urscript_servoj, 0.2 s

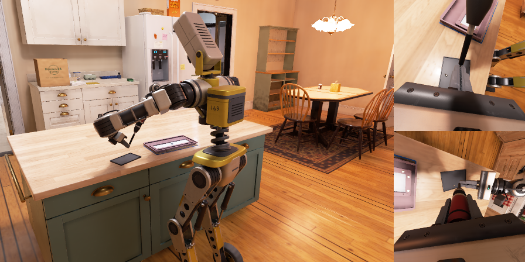R joints 71 19 -72 86 -93 69 -134, 470 65 207, 0 58 -82, -26 79 56, 35. L joints 55 50 -72 82 -69 60 -75, 470 168 81, -1 -67 -74, -100 1 0, 2. Torso joints 427. Base. Camera -730 1027 620, 60 -74 -30, -77 -63 2
servoj([1.2384, 0.3254, -1.2480, 1.5039, -1.6177, 1.2088, -2.3308]) # right
rq_move(175) # right
servoj([0.9518, 0.8688, -1.2557, 1.4355, -1.2080, 1.0491, -1.3067]) # left
rq_move(251) # left
set_torso([0.427])
set_base([0.000, 0.000, 0.0000])

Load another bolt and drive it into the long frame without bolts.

servoj([1.2385, 0.3264, -1.2463, 1.5048, -1.6153, 1.2090, -2.3327]) # right
rq_move(255) # right
servoj([0.9512, 0.8684, -1.2549, 1.4344, -1.2061, 1.0495, -1.3093]) # left
rq_move(254) # left
set_base([0.000, 0.000, -0.0003])
